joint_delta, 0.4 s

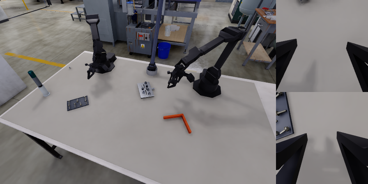R joints 32 -20 147 -47 45 129, 327 -424 87, 52 -28 -81, -81 -47 -35, 39. L joints 51 -10 125 14 51 -47, 238 192 112, 1 -31 -95, -100 0 0, 66. Camera 967 231 738, -66 -25 -71, -34 94 -2

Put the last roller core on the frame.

R390490496543516500500
